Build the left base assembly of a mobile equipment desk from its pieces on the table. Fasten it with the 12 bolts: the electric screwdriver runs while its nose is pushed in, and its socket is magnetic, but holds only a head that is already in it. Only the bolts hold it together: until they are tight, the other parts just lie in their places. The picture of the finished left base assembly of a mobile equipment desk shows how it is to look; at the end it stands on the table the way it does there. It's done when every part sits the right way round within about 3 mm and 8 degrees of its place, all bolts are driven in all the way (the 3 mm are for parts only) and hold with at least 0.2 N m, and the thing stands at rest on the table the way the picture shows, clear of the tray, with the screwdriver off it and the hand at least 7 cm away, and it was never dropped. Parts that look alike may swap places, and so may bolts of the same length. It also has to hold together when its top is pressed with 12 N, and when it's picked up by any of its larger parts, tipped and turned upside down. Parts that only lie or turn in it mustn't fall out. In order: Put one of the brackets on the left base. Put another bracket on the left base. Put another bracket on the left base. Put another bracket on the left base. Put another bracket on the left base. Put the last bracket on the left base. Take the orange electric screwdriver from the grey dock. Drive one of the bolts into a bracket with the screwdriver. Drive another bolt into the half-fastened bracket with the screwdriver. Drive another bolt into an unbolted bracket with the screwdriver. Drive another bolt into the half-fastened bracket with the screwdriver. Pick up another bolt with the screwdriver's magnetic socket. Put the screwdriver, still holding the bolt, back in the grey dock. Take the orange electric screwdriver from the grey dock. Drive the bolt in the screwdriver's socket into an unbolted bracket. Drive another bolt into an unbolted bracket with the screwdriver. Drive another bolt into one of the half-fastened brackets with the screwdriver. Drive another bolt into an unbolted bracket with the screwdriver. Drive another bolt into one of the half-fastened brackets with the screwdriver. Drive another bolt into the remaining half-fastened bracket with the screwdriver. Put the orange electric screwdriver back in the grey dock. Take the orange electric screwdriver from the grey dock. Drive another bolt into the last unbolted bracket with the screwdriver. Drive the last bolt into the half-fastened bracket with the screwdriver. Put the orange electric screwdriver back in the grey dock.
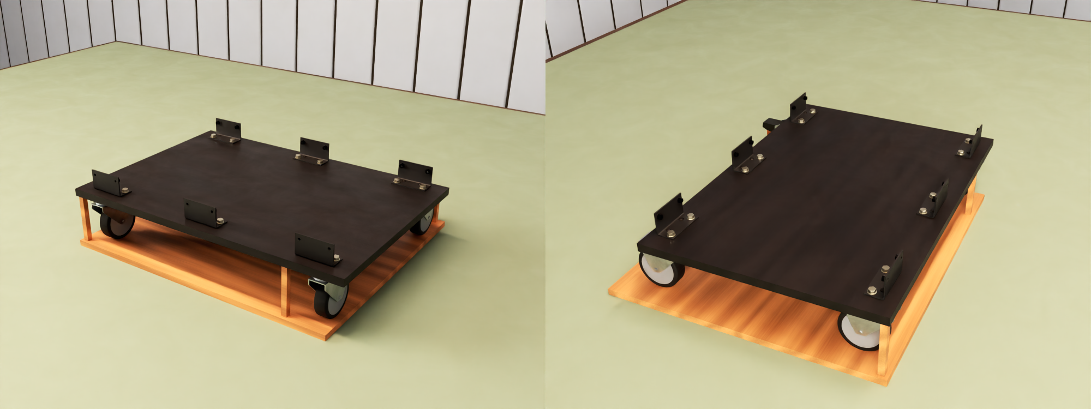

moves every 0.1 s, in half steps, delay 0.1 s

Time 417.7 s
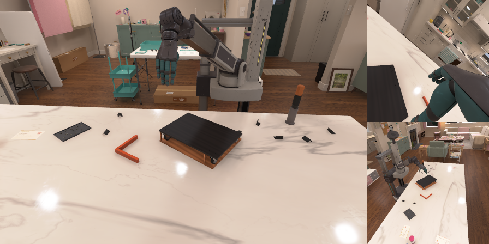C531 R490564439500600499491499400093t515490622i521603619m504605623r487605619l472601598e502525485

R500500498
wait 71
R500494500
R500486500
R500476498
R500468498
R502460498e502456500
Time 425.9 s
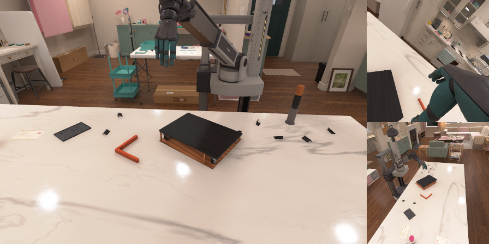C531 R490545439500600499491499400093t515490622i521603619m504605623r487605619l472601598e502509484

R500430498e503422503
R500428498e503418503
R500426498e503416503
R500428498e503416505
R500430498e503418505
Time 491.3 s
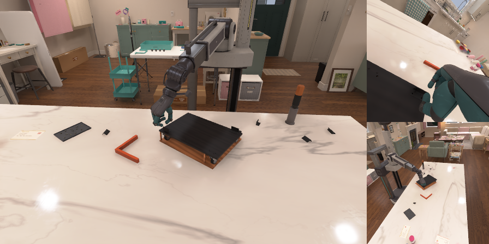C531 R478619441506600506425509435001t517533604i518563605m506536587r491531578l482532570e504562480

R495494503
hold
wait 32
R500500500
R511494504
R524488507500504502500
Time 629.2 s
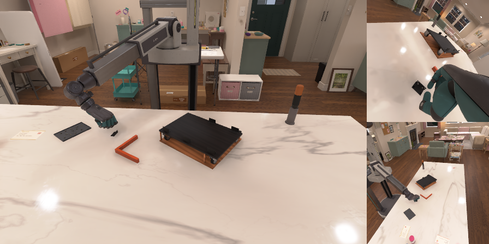C531 R409632454500600500599500485000t518534603i519561604m506536586r491531577l482532570e393576476

hold
hold
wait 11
R501512506500506500500
R503526514500514500500
R504534516500516500500
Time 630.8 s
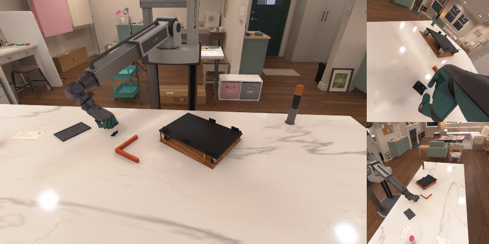C531 R409634455500600500598500482004t518531604i518564605m506537587r491531578l482532571e393577476

R503538514500514500500
R503528505
R506518499
R509510496
R511504495
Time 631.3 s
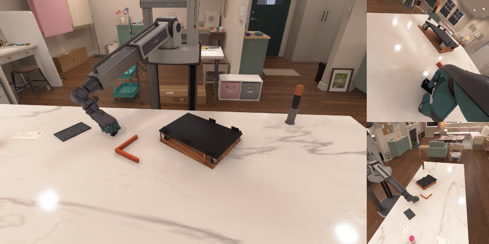C531 R410642457500600500597500475004t518531604i518564605m506537587r491531578l482532571e394584481

R511500495
R509502496
R509504496
R509504496
R509504496
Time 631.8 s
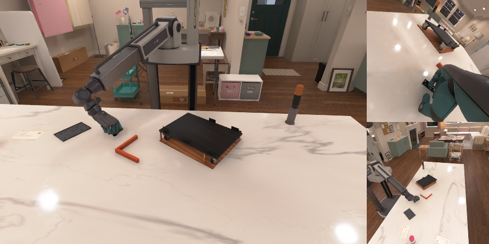C531 R413642456500600500597500475004t518531604i518564605m506537587r491531578l482532571e396585480

R509506496
R508504498
R506502499m500500501
R502494500
R500484500
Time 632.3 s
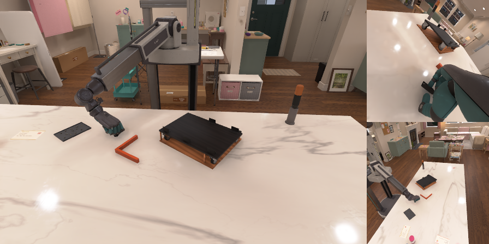C531 R415643455500600500597500475004t518531604i518564605m506536586r491531578l482532571e398585480

R500474498500504500500
R501466496500508500500
R501468487500518500500
R499474480500528500500
R498484482500524500500
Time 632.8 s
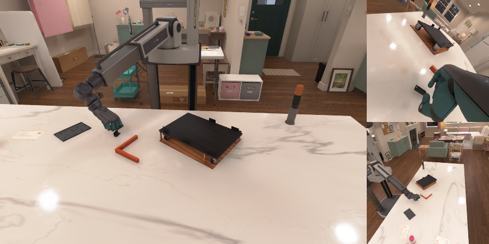C531 R415635453500600500594500465004t518531604i518564605m506536587r491531578l482532571e399579481

R498492490500514500500
hold
R500500498
hold
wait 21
R500504502
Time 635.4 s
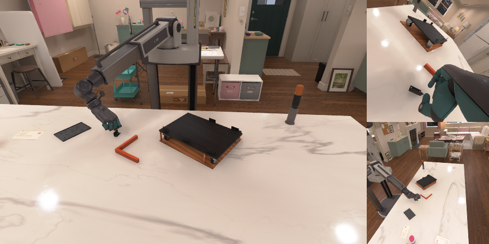C531 R415634452500600500590500456004t518531604i518564605m506536587r491531578l482532571e400577482

R501512506
R505520511
R505526513
R505528511
R504526507
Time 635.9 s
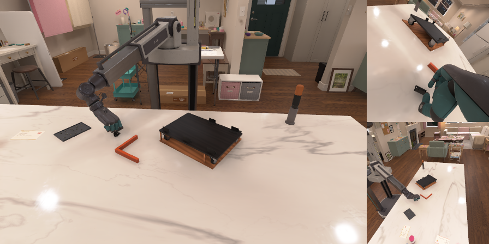C531 R416638454500600500590500456004t518531604i518564605m506536587r491531578l482532571e400580484

R501518504
R500510500
R500506498
hold
Rt500502500i500498499
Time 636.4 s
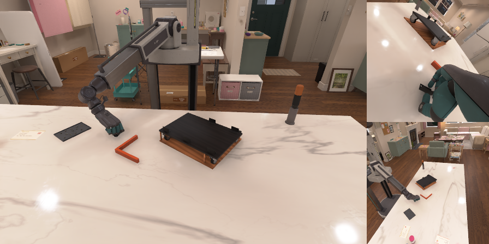C531 R416642455500600500590500457004t518531604i518564605m506536587r491531578l482532571e401584485

Rt500505500i501495499
hold
Ri501496499
Rt500502500i501496499
Ri500496499
Rt500502500i500496499
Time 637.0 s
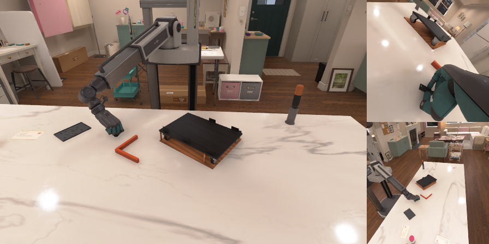C531 R416642455500600500590500456000t518537604i519558603m506536587r491531578l482532571e401584485

Rt500503500i500496499
Rt500504500
hold
Rt500499500
Rt500501498i500497498m500499498r500500498l500500499
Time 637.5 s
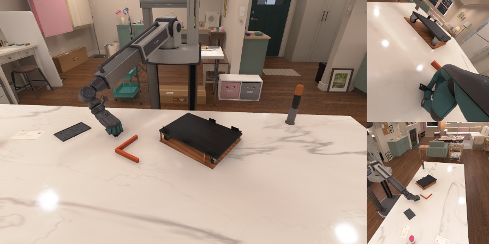C531 R416642455500600500590500456000t518540604i520554603m506536587r491531578l482532571e401584485

Ri501496498m500498496r501499496l501499496
Rt501504498m500498496
Rm500498496r500499496l502499496
Rm500498496r500499496l501499496
Rt500504498i500497498m500499496r500499496l501499496
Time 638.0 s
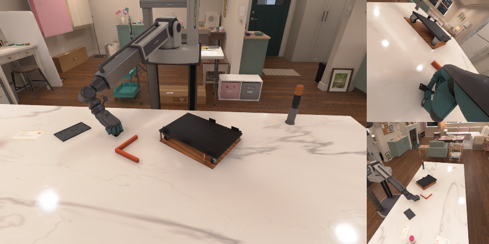C531 R416642455500600500590500456000t518540603i520552602m506534583r492530574l483531567e401584485

Rm500499496r500499496l501499496
R500498498m500499496r500499496
R502492498m500499496r500499496l500500498
R502480498r500500496
R500468500m500500497l500501499
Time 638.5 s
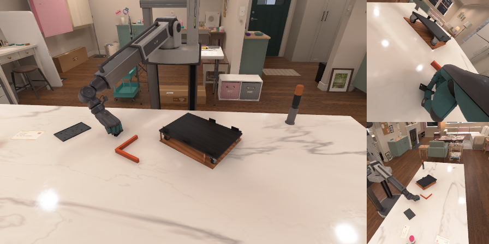C531 R416641454500600500590500456000t518540603i520552602m506532576r492529569l484530561e401584485

R498462500r500500497l500501499
R498462500m500501498r500500497
R498474498
R500488498r500501498
hold
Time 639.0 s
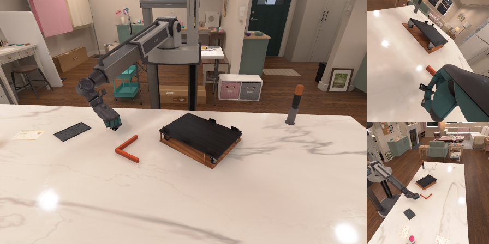C531 R416632455500600500590500456000t518540603i520552602m507533573r492529566l483531559e401576485

hold
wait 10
Rt501504498
hold
hold
hold
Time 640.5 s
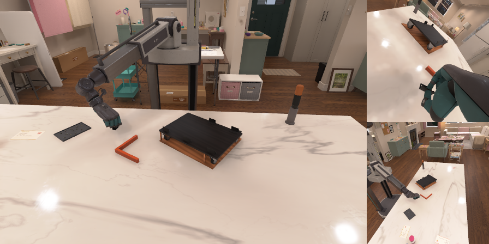C531 R416632454500600500590500456000t518540603i520552602m507533573r492530565l483531559e401576485

R506494492
R513490487500502500500
R517492486500508498500
R516494488500516498500
R516492490500520498500
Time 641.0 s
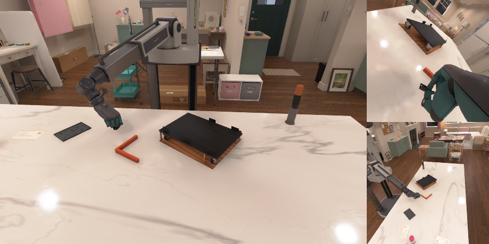C531 R419631452501600500589499454000t518540603i520552602m507533573r492530565l483531559e403574484

R521490491499522496500
R531488491499528496500
R541484491497534497500
R550482493497536495500
R552482494497538495500
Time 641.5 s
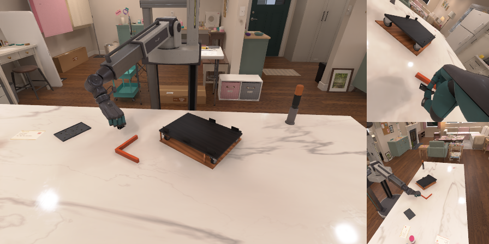C531 R426628450503600498575496434000t518540603i520552602m507533573r492530565l483531559e411572488

R557482497495538495500
R562482500495538495500
R566484503495536497500
R567486507495536497500
R571486513495538497500
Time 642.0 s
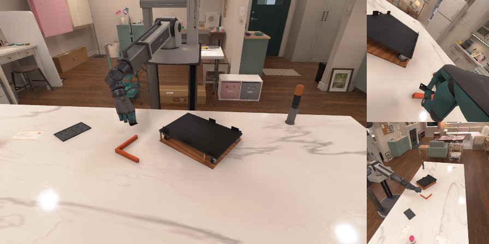C531 R442623449506600493547491412000t518540603i520552602m507533573r492530565l483531559e431569498

R573484514495538497500
R575484516495538497500
R575486516495538497500
R576488518493536497500
R574488518494536499500
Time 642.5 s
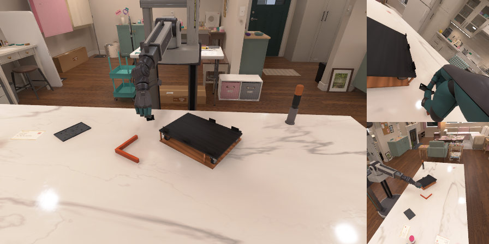C531 R462619453506599486513486402000t518540603i520552602m507533573r492530565l483531559e456566511

R572488520496538499500
R573488522495538497500
R569490525494538499500
R565492526494538499500
R563494527494538499500
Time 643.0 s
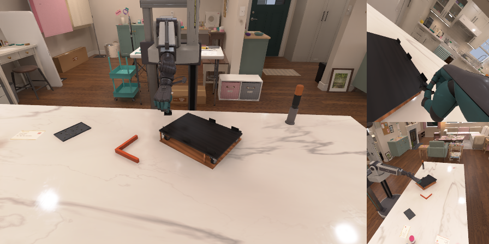C531 R482615459501598480479480404000t518540603i520552602m507533573r492530565l483531559e482565521

R562496527494538501500
R558496530496540501500
R554498531496540501500
R550498530494538501500
R546500531495538503500
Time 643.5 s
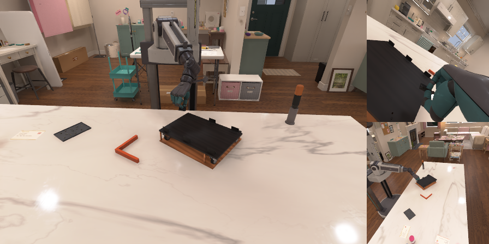C531 R499614468493597475447475419000t518540603i520552602m507533573r492530565l483531559e506565527

R540506530498536502500
R534510531498532500500
R523510528500522500500
R513508522502512500500
R506506515
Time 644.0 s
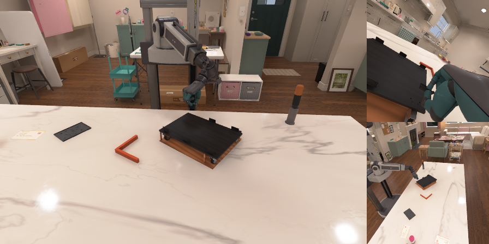C531 R510615476484595474426471439000t518540603i520552602m507533573r492530565l483531559e523568529

R502504508
hold
hold
hold
hold
hold
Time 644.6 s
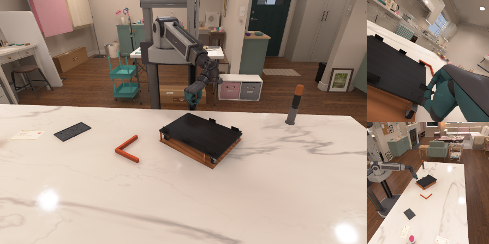C531 R511616479483596475425472440000t518540603i520552602m507533573r492530565l483531559e525568531

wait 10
R498502498t501503498i500498499
R500510498t501502499m500500501r499500500l500500502
R499518496500498502500i500499500m500500503r500500502l500500503
R498530492502496502500m500500504r500500503l500500504
R498536492502496502500t500501499m500501504r500500503l501500504
R501532494500496502500m500501504r500500503l500500504
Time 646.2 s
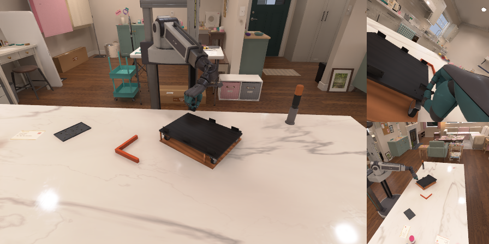C531 R511621478483596476426471439000t518540604i520552602m507533576r492530568l483531562e525572530

R499524496m500501504r500500503
R500514498l500501503
R498506498t500501500m500501502r500500502
R500504498m500501502
R500504498l500500501
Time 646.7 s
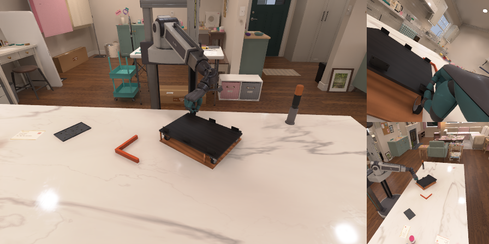C531 R511626477482595476427471438000t518539604i520552602m507534580r492530572l483531566e525577529

Ri500499499l500500501
R498502498
R496502499m500500501r499501501
R495502497
R497500495
